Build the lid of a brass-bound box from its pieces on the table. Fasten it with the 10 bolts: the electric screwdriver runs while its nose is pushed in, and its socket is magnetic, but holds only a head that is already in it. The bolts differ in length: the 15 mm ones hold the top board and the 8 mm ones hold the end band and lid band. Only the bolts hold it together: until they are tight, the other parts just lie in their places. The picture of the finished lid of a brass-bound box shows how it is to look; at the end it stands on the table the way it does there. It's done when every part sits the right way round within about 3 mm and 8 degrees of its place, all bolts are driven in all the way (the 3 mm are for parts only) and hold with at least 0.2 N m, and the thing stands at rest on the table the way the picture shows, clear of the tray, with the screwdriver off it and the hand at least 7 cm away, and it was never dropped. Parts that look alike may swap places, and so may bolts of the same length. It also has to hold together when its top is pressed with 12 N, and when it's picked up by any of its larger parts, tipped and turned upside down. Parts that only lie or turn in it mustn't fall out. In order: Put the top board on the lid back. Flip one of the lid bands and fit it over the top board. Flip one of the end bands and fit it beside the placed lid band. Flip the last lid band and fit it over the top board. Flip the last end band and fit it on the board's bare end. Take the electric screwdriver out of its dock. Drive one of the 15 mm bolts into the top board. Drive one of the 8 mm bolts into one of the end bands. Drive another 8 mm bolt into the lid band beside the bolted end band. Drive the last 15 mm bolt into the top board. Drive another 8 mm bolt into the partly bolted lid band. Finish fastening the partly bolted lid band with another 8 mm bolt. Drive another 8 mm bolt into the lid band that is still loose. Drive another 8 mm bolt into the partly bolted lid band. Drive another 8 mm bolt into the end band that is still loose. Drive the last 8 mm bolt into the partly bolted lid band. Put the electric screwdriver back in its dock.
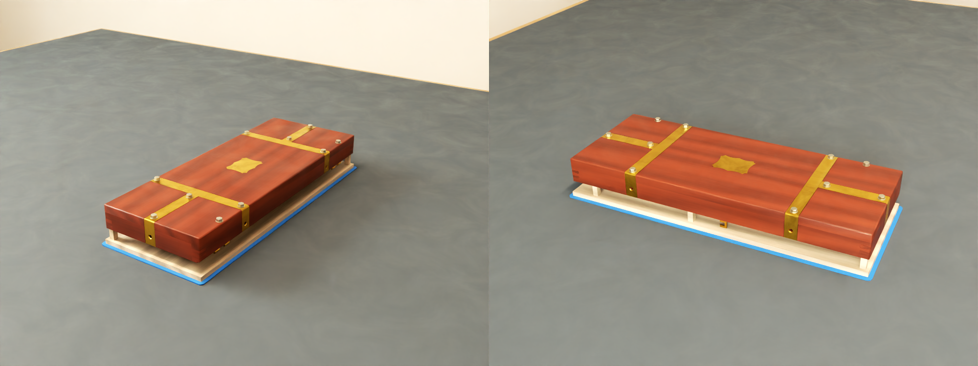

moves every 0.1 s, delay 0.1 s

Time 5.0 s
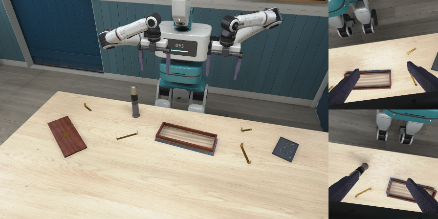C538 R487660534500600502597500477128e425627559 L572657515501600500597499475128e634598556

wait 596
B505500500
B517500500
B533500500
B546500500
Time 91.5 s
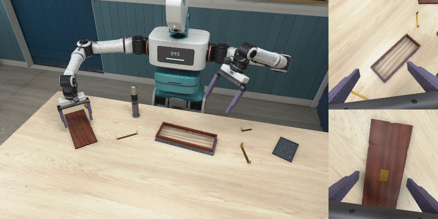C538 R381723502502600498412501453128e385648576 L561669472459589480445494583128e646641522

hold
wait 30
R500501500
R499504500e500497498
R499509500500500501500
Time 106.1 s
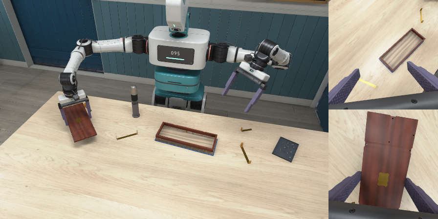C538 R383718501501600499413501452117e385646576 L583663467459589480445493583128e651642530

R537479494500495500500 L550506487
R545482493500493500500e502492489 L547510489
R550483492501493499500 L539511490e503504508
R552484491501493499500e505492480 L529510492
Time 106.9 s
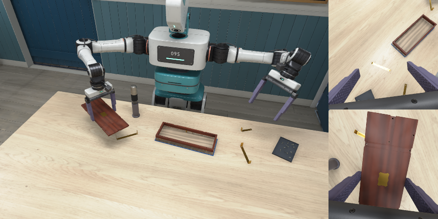C538 R423703495501600499424500435117e389641563 L611669460459589480445493583128e654645538

R554494492500492499500
R554495492500492499500e518492467
R554497492500492499500
R554498492500492499500
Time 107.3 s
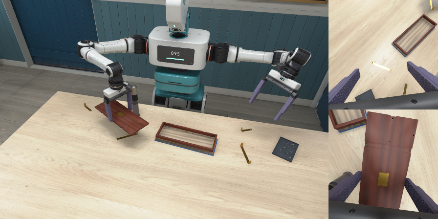C538 R447701491502600499432501427117e396637550 L611669460459589480445493583128e654644539

R554498492500493500500
R554498491500493500500
R554499491499492499500
R554500492499492499500e535496471
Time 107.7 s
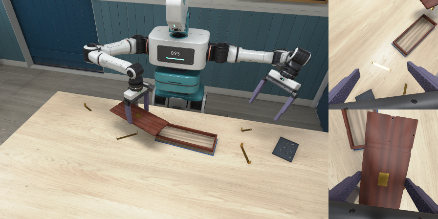C538 R470700488502600500441501419117e408636534 L611669460459589480445493583128e654644539

R554502493500493499500
R554505493500493500500
R554508492499492500500
R553509491499492499500
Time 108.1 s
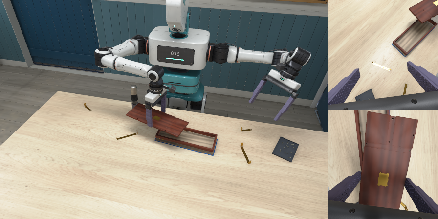C538 R494702485502600500450501413117e425635521 L611669460459589480445493583128e654645538

R553510491499493499500
R552510491499493499500
R549512492499493499500
R542514493500494499500
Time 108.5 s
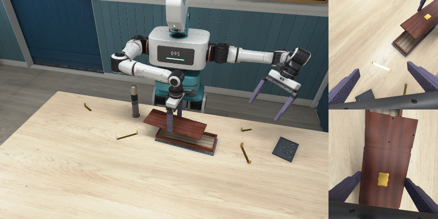C538 R517707481502600501460501408117e446638513 L611669460459589480445493583128e654645538

R532517494499495500500
R522518495499496500500
R512517497
R504514499
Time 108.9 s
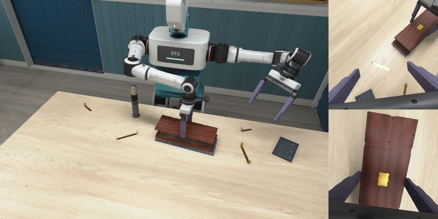C538 R530714479502600501467501406117e461642511 L611669460459589480445493583128e654645538

R500510499
R500505500
R500502500
hold
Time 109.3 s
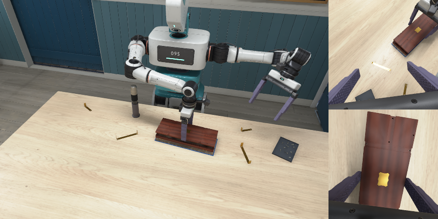C538 R531718479503600500467501406117e462645511 L611669460459589480445493583128e654645538

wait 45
R500500500
R500502500
R500505500
R500508500
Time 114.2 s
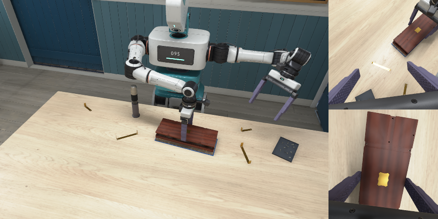C538 R530719479502600500467501406117e462645511 L611669460459589480445493583128e654645539

R500508500499500500500
R500507500
R499505500
R499503500
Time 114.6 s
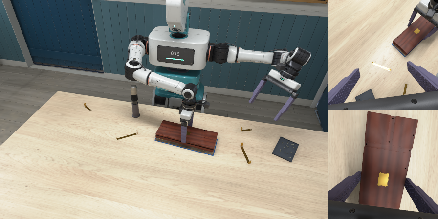C538 R531722479503600499466500406117e462647511 L611669460459589480445493583128e654645539

R500502500
hold
R500501500
R500500500500500500500
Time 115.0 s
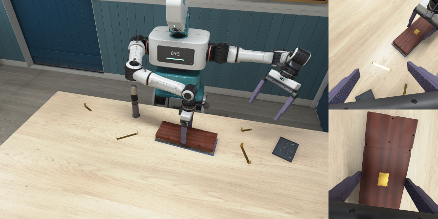C538 R530723479502600500467500406117e463648511 L611669460459589480445493583128e654645539

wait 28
R500500500500500500506
hold
R500500500500500500515
hold
hold
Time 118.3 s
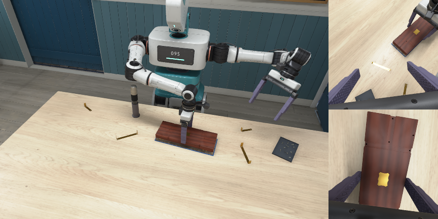C538 R530723479502600500467500406127e463648511 L611669460459589480445493583128e654645539

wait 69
R500497500
R500493500
R499487500
R497483500500501500500
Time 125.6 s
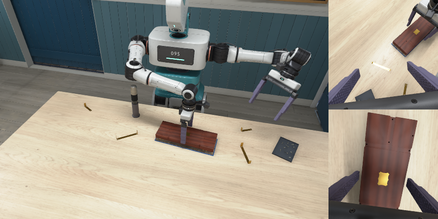C538 R530722479502600500467500406128e463647511 L611669460459589480445493583128e654645539

R490478500500503500500
R482475501500505500500
R471476502500509500500
R462479503500512500500
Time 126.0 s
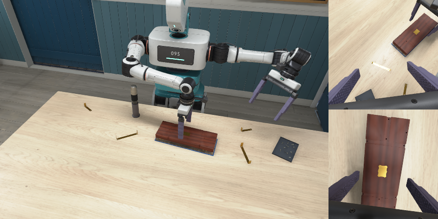C538 R526713479502600499463500407128e458642511 L611669460459589480445493583128e654645539

R454483504501514500500
R449487505501515500500
R447492505501515500500
R447496505501515500500
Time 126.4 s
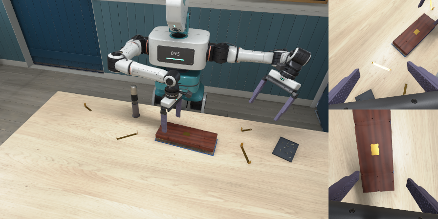C538 R507705481503600499445500417128e439637515 L611669460459589480445493583128e654645539

R446500505501515500500
R445504505501516501500
R445509504501516501500e463501525
R446513504501515500500
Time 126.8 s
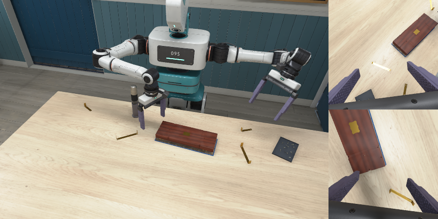C538 R483704483503600498427501432128e420637524 L611669460459589480445493583128e654645539

R449516504501515500500
R452519504501515501500
R460522503500513501500
R469523502500510500500
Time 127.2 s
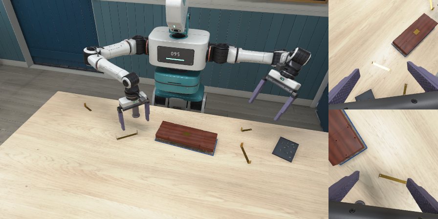C538 R461711484503600499413502451128e406640536 L611669460459589480445493583128e654645538

R479521502500506500500
R486517501500504501500
R494512500
R498507499
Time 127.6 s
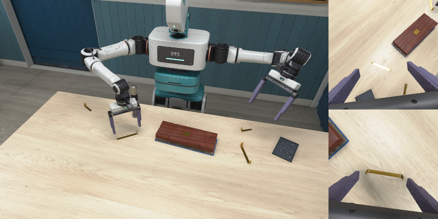C538 R451720485502600499408502461128e401645541 L611669460459589480445493583128e654645538

R500503499
hold
hold
hold
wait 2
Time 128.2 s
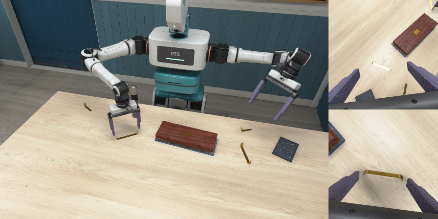C538 R450722485502600499408501461128e401645541 L611669460459589480445493583128e654645538

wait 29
R500501500
R500503500
R500506500
R500509500
R500511500
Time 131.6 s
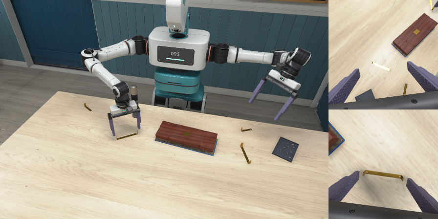C538 R450724484502600499408501461128e401646541 L611669460459589480445493583128e654645538

R500511500
R500509500
R500506500
R500504501499500500460
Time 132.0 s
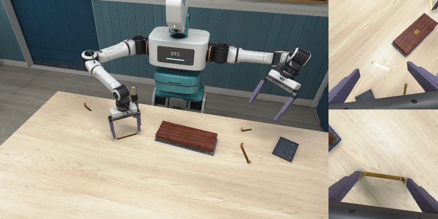C538 R450728484502600499408501461128e401648540 L611669460459589480445493583128e654645538

R500502501500500500460
R500500500500500500460
hold
hold
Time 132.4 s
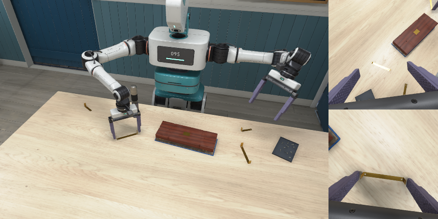C538 R450729485502600499408501461128e401649540 L611669460459589480445493583128e654645538

R500500500500500500490
R499500500500500500490
R499500500500500500490
R500500500
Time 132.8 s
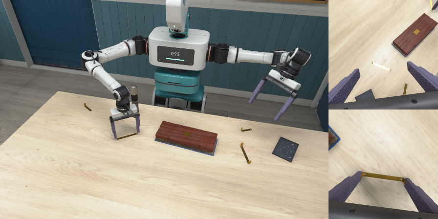C538 R450729485502600498408501461116e401649540 L611669460459589480445493583128e654645538

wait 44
R500499500 L498499500501500501500
R500497500 L494499502501499502500
R500493500 L487497504502498504500
R500488500 L479495507504498507500
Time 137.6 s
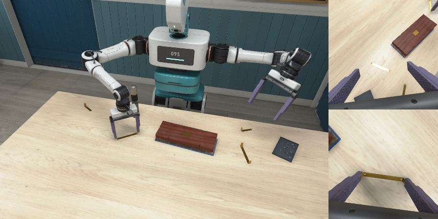C538 R450728484502600498408501461116e401648540 L610668460458589481445492583128e654645538

R501484500500500499500 L470493509507497511500
R503481501500501498500 L463492512509495514500
R506480501499502495500 L457491514509495515500
R510481502499503492500 L455491515510495516500
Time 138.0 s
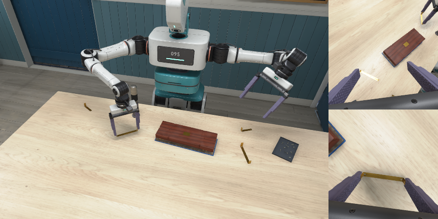C538 R451722485503600498408502462116e400646541 L597666464446583486443475578128e654645538

R514482502498505488500 L455493514511496516500
R518483503497506484500 L456495514512496516500
R521484504497507482500 L455498515513496516500
R522485504498508480500 L455502515513497515500
